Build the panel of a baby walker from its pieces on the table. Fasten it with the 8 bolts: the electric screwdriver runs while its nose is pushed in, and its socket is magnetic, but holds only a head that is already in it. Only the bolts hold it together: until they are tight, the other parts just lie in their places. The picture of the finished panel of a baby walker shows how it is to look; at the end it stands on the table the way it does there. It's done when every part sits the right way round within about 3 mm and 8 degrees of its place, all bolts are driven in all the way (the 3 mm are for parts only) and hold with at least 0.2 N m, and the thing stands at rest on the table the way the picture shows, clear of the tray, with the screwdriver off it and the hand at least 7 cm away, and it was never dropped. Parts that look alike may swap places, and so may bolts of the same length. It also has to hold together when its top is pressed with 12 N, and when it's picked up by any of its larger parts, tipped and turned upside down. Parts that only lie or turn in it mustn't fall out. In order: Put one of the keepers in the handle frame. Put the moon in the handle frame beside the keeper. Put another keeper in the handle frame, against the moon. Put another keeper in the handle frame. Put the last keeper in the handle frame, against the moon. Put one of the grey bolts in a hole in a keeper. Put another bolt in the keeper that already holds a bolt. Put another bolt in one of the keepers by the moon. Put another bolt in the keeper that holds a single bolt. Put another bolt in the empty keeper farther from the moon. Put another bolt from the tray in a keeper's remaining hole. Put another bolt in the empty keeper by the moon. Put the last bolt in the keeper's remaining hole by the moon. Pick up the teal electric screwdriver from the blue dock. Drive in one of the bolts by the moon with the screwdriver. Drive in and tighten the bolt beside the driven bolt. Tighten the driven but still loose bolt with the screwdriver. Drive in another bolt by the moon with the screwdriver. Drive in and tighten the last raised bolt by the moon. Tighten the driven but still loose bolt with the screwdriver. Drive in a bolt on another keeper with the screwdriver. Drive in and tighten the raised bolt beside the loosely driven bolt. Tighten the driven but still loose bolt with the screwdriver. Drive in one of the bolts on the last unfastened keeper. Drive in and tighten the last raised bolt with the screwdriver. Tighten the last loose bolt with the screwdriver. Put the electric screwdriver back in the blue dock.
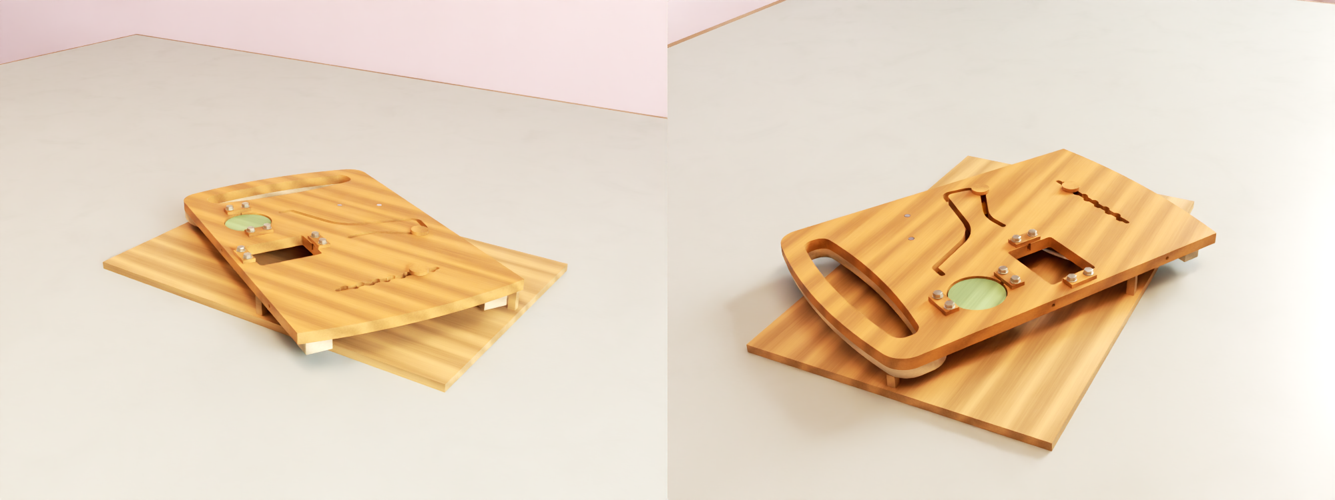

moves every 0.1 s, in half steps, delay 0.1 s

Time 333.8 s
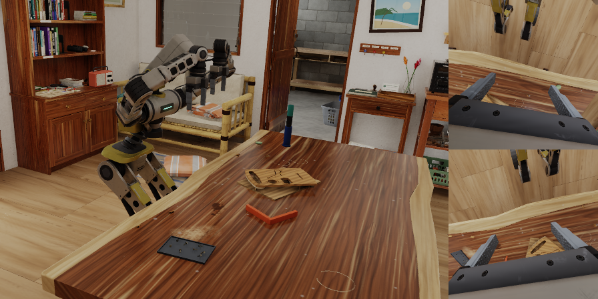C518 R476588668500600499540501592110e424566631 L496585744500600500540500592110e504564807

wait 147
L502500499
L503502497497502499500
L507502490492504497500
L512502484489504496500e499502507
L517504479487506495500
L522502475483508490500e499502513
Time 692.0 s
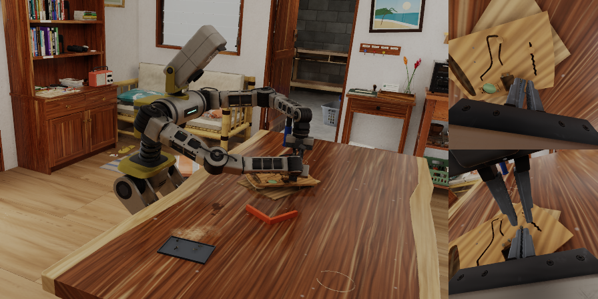C518 R583649651519549585598500479001e501620597 L584641652499600494597500478014e553583721

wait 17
L500502500
L498508501
L496512502
L496512502
L499510503
L499508503
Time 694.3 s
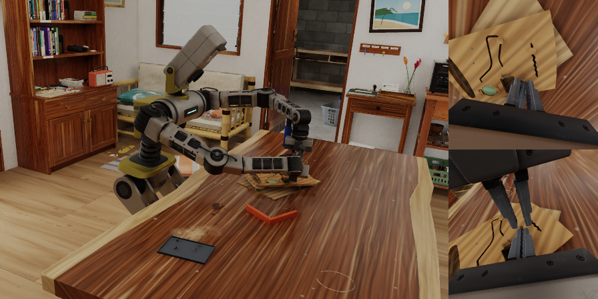C518 R583649651519549585598500479001e501620597 L584644652499600494597500477014e553584721

L501506502
L500504500
hold
hold
L500500500500500500486
hold
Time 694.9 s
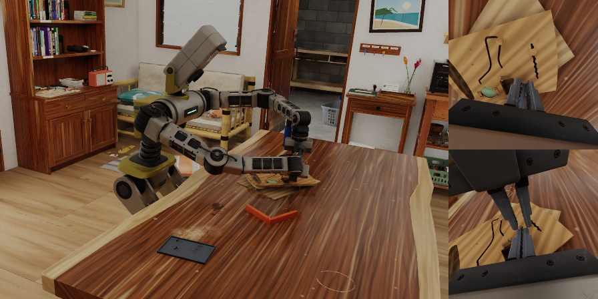C518 R583649651519549585598500479001e501620597 L584645653499600494597500478014e553585721

hold
hold
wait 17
R500500500500500500514
R500500500500500500508
hold
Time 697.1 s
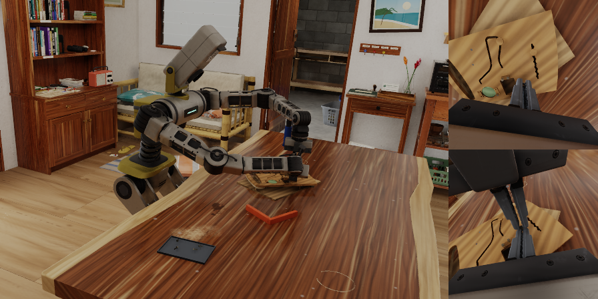C518 R583649651519550585598500478001e501620597 L584645653498600494597500478005e553585721

hold
R499500498
R498498490 L494498496
R495496478 L485494491
R486490458494502501500 L465492480e498486495
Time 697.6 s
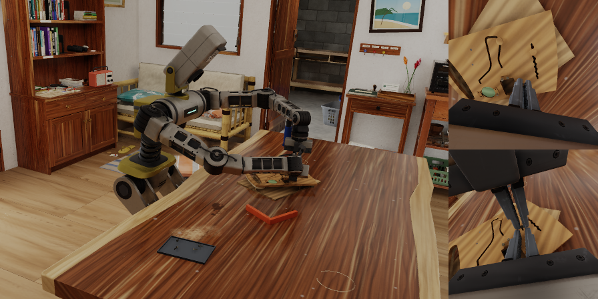C518 R582649650519550585598500478009e500620597 L583645653499600494597500478005e553584721

R473484438485504505500 L443494466
R460486419476506506500 L430498459
R449490413473506508500 L430502459
R441496415469508509500 L448506471
R436498419469508509500 L470506482
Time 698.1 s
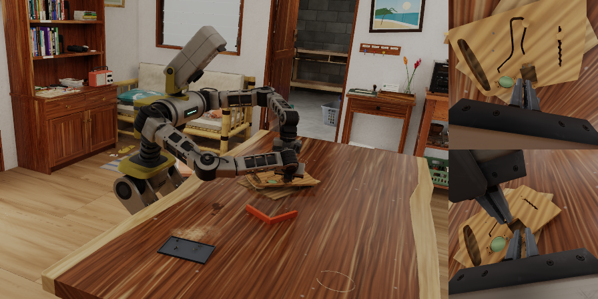C518 R576646635521561577597500474009e492620580 L571644645499600494597500478005e553582718

R434496420470508511500 L488506492
R433496418472508510500
R433498418472508510500
R433502422473508512500
R434502424473506512500 L500500500
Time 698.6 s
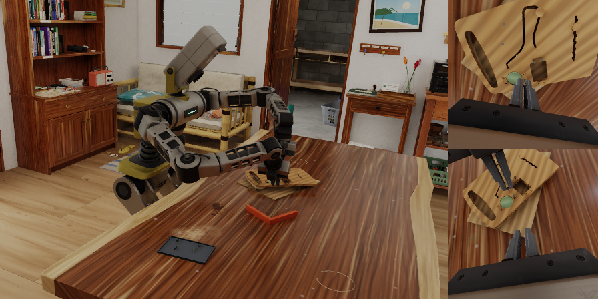C518 R557645610520583552594499465009e478614563 L565645642498600494597500478005e552582716

R430504421474506511500
R430504419475508513500
R429506418475508513500
R430506415477508512500
R429504413477508512500
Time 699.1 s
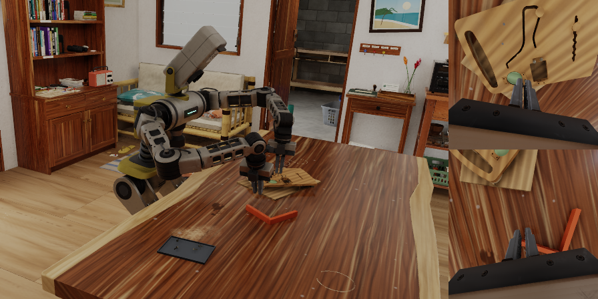C518 R538645588514595529591500459009e463609552 L565645642498600494597500478005e552582716

R431500417477508512500
R434498420479508511500
R436500419479508511500
R436504419481508513500
R436504419481510513500
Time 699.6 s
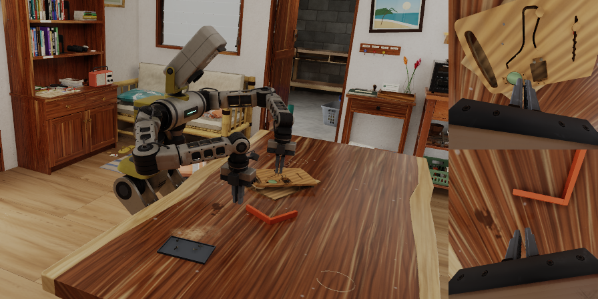C518 R522646568506599511588499452009e447604547 L565645642498600494597500478005e552582716

R434500420483508512500
R432498421482508510500
R430502419482508510500
R432504421485508511500
R435504422487510510500
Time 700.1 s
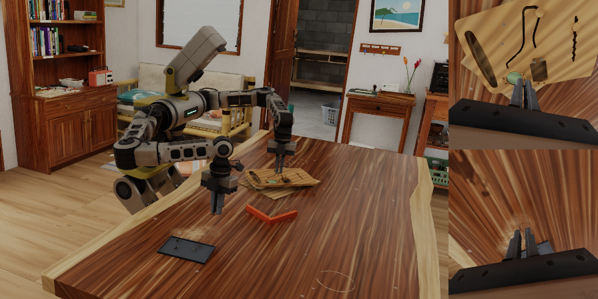C518 R502646544496600492583499445009e433600546 L565645642498600494597500478005e552582716

R434502420489510509500
R432500419489508509500
R430506421491508508500
R434514424492508506500
R447528438492508506500
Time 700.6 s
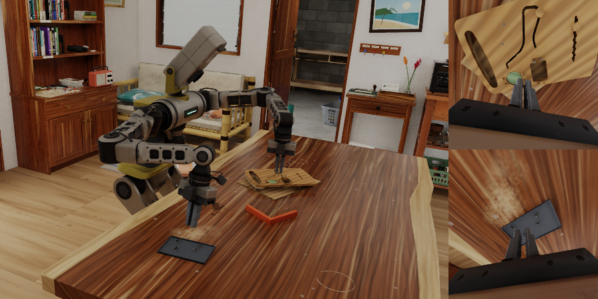C518 R483647522486598483578501438009e421597547 L565645642498600494597500478005e552582716

R465542461495506504500
R480542480496504502500
R490530493
R498514501
hold
